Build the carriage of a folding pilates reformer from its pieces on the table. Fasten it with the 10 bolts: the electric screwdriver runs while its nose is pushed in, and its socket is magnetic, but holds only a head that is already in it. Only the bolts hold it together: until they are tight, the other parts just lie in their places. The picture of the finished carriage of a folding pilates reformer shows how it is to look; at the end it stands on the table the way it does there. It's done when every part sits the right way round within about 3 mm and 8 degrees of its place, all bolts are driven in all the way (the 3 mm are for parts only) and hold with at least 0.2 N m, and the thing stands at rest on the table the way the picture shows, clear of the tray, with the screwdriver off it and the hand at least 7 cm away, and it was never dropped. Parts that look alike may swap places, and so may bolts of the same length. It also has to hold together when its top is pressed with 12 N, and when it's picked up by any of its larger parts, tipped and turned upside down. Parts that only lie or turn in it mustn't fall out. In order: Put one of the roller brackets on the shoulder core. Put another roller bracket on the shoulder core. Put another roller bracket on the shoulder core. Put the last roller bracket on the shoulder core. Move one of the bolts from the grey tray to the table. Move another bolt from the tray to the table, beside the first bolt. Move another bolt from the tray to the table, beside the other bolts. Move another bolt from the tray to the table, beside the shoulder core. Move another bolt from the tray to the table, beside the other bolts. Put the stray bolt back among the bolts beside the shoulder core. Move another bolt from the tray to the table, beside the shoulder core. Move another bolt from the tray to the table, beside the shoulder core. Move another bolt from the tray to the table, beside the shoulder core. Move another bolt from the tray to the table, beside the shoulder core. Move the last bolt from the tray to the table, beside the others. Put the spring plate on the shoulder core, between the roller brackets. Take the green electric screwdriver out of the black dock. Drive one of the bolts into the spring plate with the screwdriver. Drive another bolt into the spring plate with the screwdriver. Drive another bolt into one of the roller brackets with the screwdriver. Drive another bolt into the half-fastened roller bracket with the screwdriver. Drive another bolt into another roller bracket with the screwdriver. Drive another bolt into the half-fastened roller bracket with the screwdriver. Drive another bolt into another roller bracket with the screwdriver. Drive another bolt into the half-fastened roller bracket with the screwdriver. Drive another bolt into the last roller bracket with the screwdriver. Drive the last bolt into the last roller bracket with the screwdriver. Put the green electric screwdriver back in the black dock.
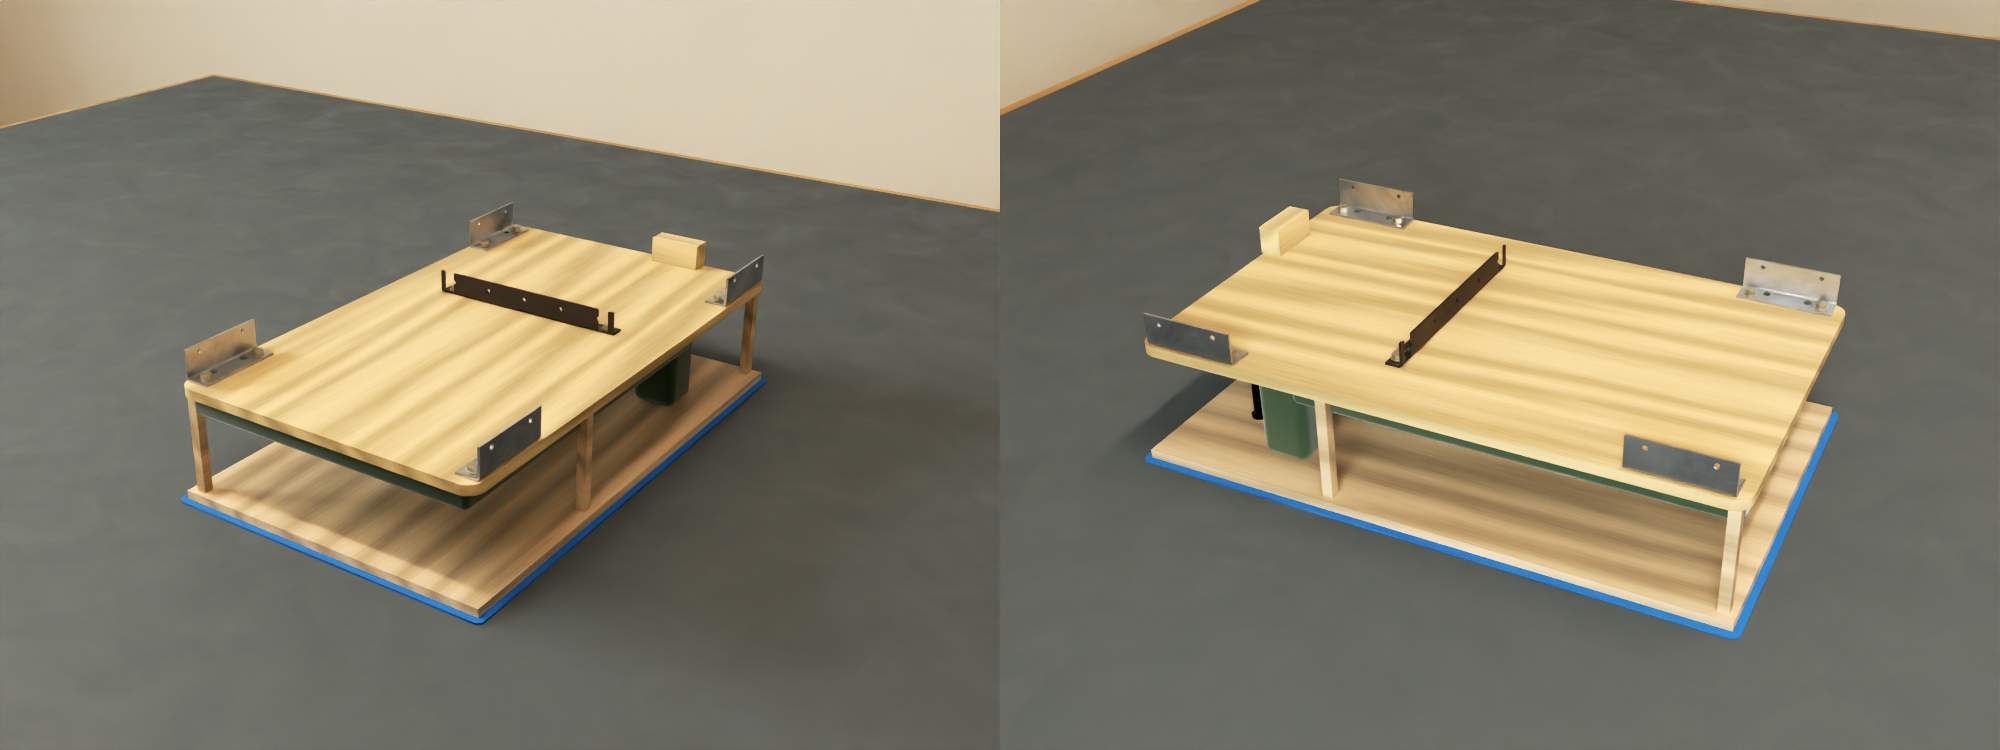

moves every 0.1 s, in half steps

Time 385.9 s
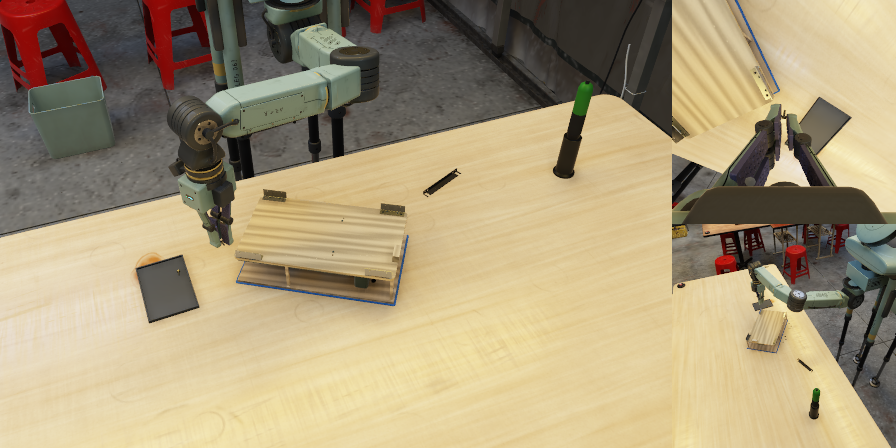C543 R440704468500600499438499422006e504659531

R600496550502534500500
R598502550504534499500
R596502553502534500500e583494561
R596502555502534500500e581484569
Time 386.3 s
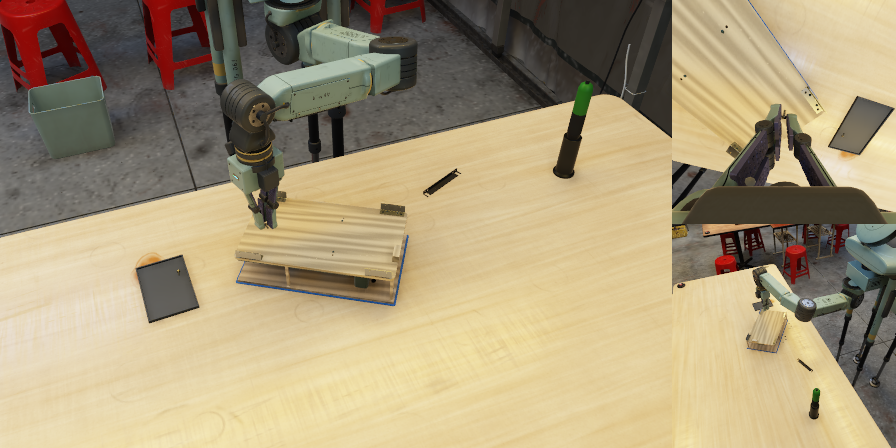C543 R460703479500600499421499439006e523659542

R597500557502534500500
R595502555502534500500
R599502556502534500500
R598500554502532500500e559492585
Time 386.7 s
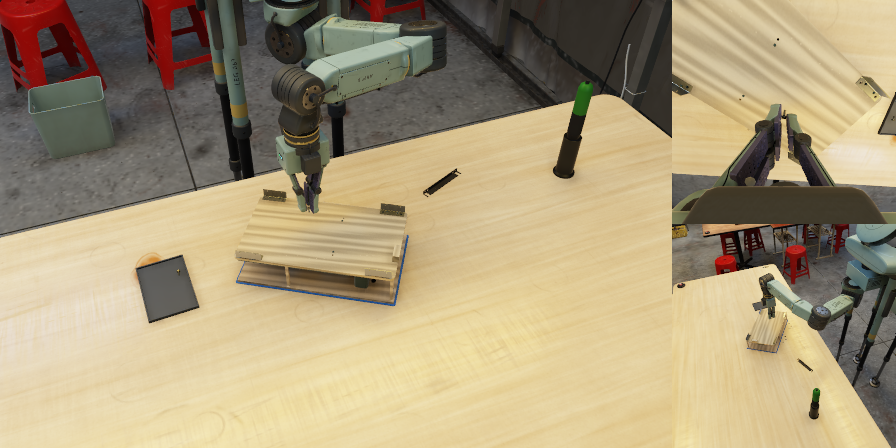C543 R480703490500600499408499460006e538659558

R598498554502532500500e552482591
R601496556502534500500
R596502555502534500500
R587514546502534500500
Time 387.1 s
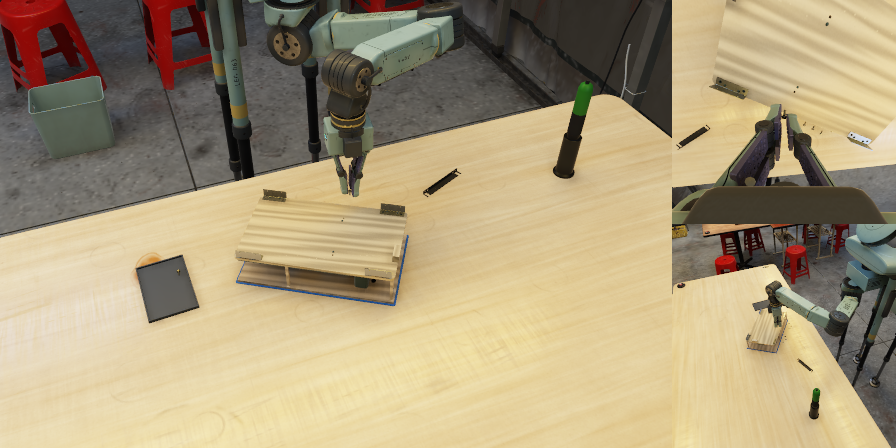C543 R500703502499600500401499483006e549659577

R571532537502534498500
R551558526500534498500
R533576517500532500500
R515582508500528500500
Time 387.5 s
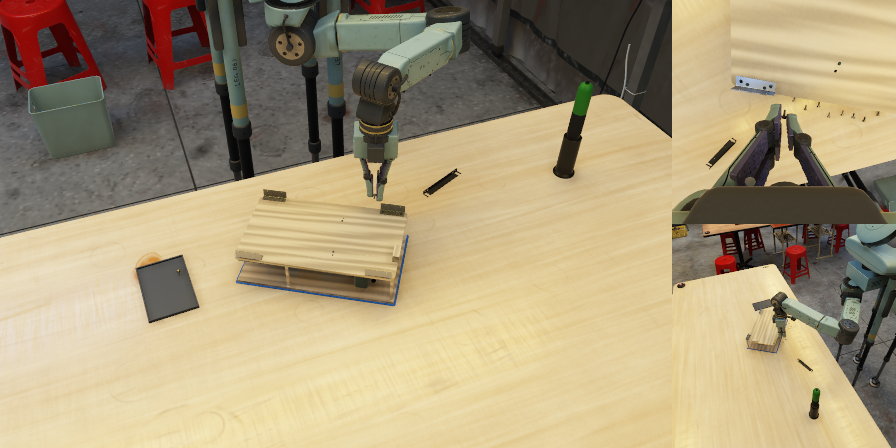C543 R511713508500600500400500507006e554667586

R507576503500524500500
R500556500500516500500
R500534500500510500500
R498516500
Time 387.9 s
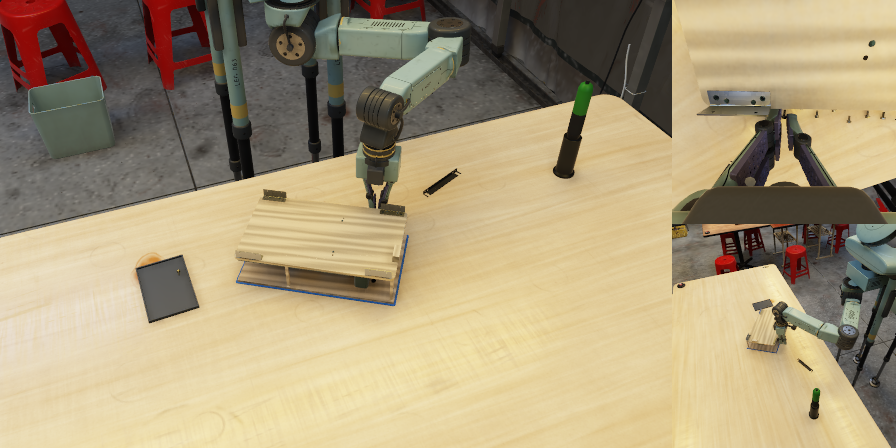C543 R512726508499600500402499520006e555674587

hold
hold
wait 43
R500504498
R500512498
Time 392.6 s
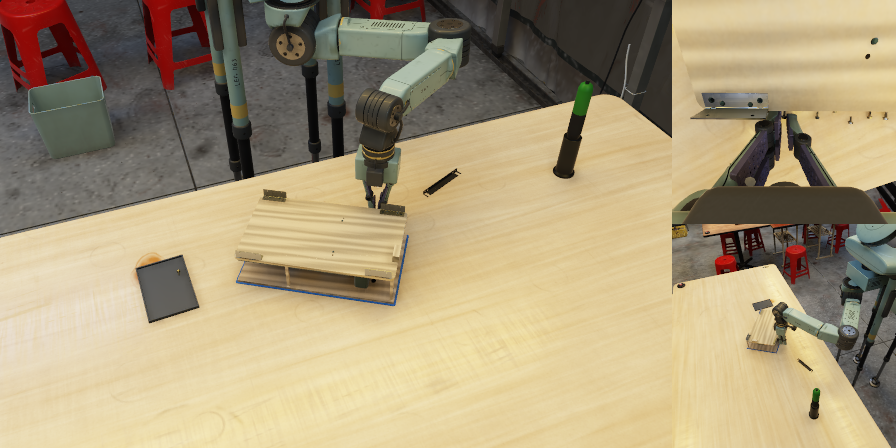C543 R512727508500600500402500520006e555674587

R500520500
R500522500
R502518500
R502514498500502498500
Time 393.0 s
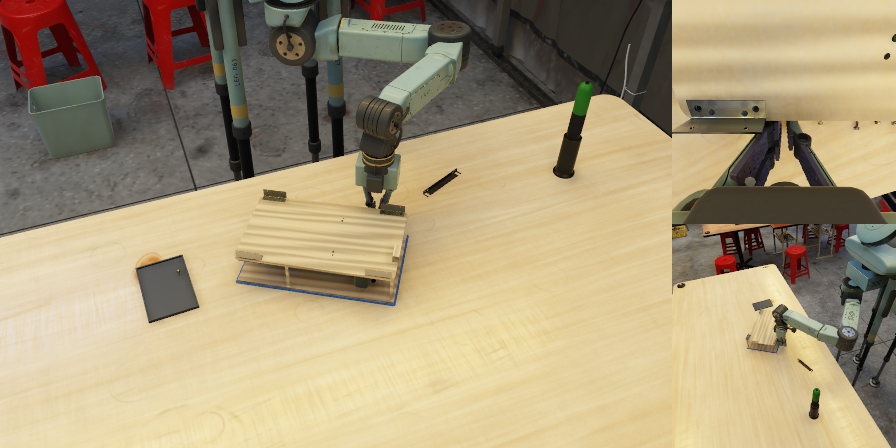C543 R512730508499600500402499520006e555676587

R502508498
R500504498
hold
R500502500500500500515
